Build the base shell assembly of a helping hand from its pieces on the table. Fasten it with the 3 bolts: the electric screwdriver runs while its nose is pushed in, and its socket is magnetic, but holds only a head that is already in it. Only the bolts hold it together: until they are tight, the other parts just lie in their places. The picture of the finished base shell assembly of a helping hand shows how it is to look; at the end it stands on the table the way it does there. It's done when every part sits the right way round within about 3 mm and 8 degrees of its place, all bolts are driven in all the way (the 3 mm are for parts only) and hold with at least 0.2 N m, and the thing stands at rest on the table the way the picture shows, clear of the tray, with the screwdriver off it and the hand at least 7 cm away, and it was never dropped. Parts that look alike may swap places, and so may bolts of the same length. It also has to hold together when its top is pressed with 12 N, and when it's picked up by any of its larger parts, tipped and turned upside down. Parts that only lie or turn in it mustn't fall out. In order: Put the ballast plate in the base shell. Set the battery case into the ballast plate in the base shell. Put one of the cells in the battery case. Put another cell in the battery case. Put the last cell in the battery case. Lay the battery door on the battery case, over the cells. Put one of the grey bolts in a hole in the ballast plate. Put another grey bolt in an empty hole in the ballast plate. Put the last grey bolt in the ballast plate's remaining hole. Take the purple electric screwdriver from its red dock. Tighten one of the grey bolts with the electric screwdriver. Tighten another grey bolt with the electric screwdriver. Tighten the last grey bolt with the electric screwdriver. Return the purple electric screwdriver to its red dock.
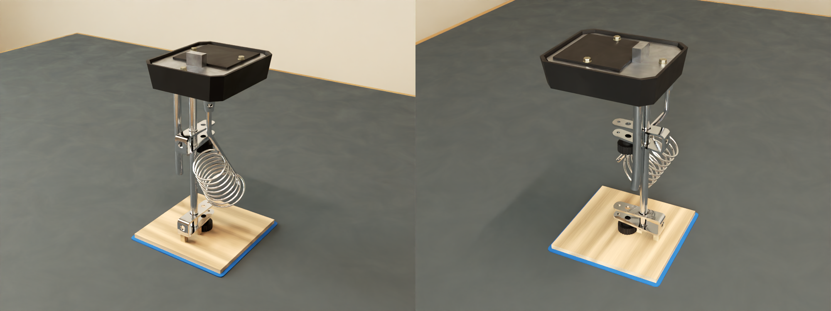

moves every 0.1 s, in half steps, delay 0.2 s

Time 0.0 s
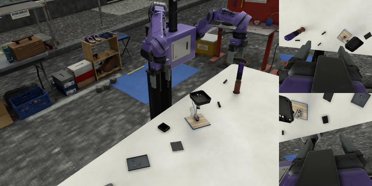C533 R516655507499600500423499437094e521579588 L624644537500600500422499437094e615606619

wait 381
R497500501 L498500499 B500500497
R492500502500502500500 L493500496500502500500 B500500492
R481500505500504500500 L485500491500504500500 B500500483
R468500507500506500500e502500504 L473500484500506500500 B500500475
R458500508500508500500 L465500477500508500500 B500500467
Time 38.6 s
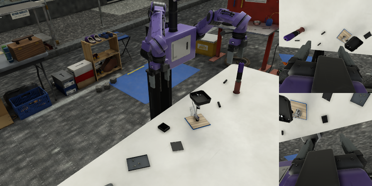C533 R514655508499600500422499438094e521579588 L622644535499600500421499438094e615606618

R453500511500510500500e505500503 L458500477500510500500 B500500461
R452500514500510500500 L460500477500510500500e470578453 B500500454
R455500516500510500500e503500504 L624706524550436471500e500692427 B500500448
R508498502499500502500 L507498503499500502500 B500500501
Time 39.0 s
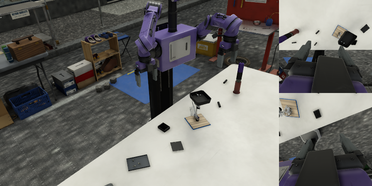C533 R495655512499600500414499449094e515578591 L606644526499600500414499449094e608611608

R507496503 L505498503
R497500501
hold
hold
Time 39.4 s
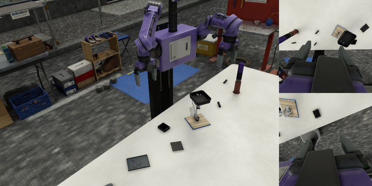C533 R497655512498600499414498449094e515578591 L607644526499600499414499449094e608611608

R502498501
hold
hold
hold
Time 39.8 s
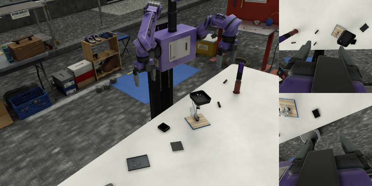C533 R496655512499600499414498449094e515578591 L606644526499600500414499449094e608611607

hold
R500500500
hold
hold
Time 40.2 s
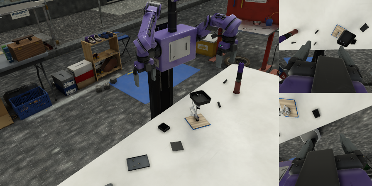C533 R496655512499600499414499449094e515578591 L606644526499600500414499449094e608611607

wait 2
B500500501
R503500499 L504500502 B500500504
R510500498500498500500 L507500503500498500500 B500500507
R515500496 L513500506 B500500509
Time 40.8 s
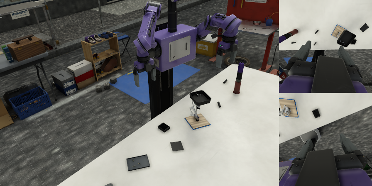C533 R496655512499600499414498449094e515578591 L606644526499600500414499449094e608611608

R515498496 L513500506 B500500508
R495500502500502500500 L496500498500500500500 B500500497
R487500504 L487500494500502500500
R479502507 L479500492500504500500
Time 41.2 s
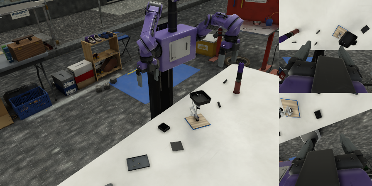C533 R500655511499600499416498446094e516579590 L610644528499600500416499446094e610610610

R488502501 L488498497500502500500
R503498499 L502500501
R506498501
hold
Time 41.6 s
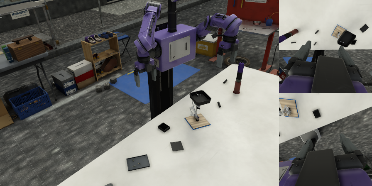C533 R496656512499600500415499448094e515578591 L607644526499600499414499448094e608612608

hold
R498500499
hold
hold
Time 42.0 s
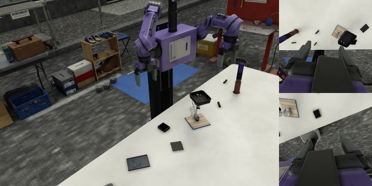C533 R497655512499600500415499448094e515578591 L608644527499600500414499448094e608612608

hold
hold
hold
hold
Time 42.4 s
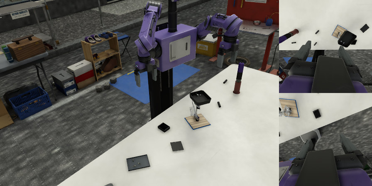C533 R497655512499600499415499448094e515578591 L608644527499600500414499448094e608612608

hold
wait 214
L506500510
L519502525500498500500
L536502549
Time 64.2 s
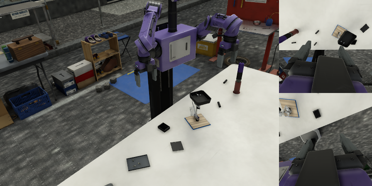C533 R497655512499600500415499448094e515578591 L608644527499600500414499448094e608612608

L551504574
L564506598
L576508614
L584510621500498500500
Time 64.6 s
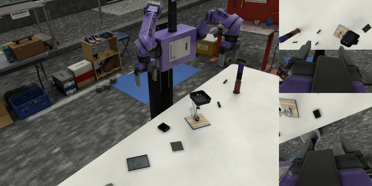C533 R497655512499600500415499448094e515578591 L612644532499600500415499447094e612602615

L590510621
L589510619
L588508616502498501500e550464607
L585510614
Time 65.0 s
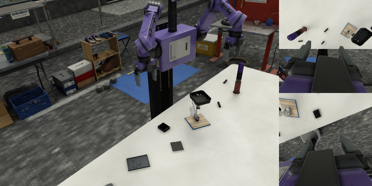C533 R497655512499600500415499448094e515578591 L624646549499600499415498447094e619588633

L584512616503498499500
L585512617503498499500
L585512619503498499500e540494606
L582512615
